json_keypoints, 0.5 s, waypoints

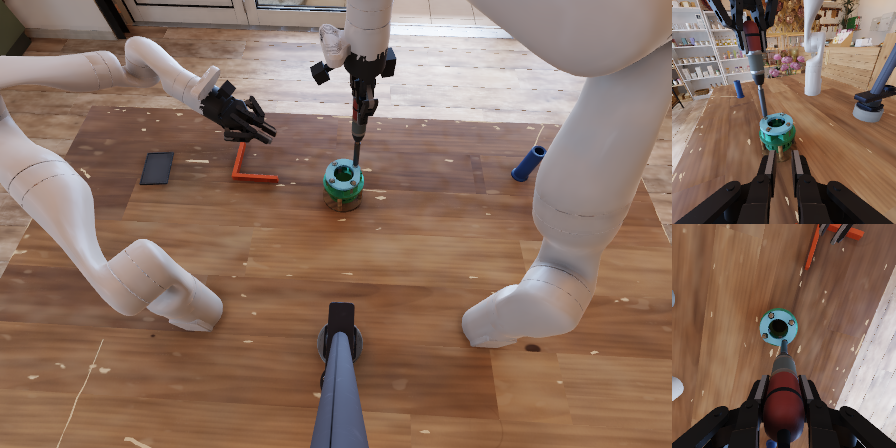R 428 -18 302, 0 0 -100, 97 26 0, 32. L 452 206 191, -32 -89 -34, -93 36 -6, 17. Camera -97 3 806, 45 2 -89, 5 -100 0
{"right": {"points": [428.2, -18.6, 421.7, 403.1, -25.1, 301.7, 453.3, -11.6, 301.7]}, "left": {"points": [490.0, 312.3, 231.9, 434.4, 212.7, 190.4, 468.7, 199.5, 192.5]}}

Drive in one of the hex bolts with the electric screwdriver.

{"right": {"points": [429.7, -18.2, 416.3, 420.0, -20.8, 296.3, 439.3, -15.6, 296.3]}, "left": {"points": [490.0, 312.0, 232.1, 434.4, 212.5, 190.3, 468.6, 199.2, 192.5]}}
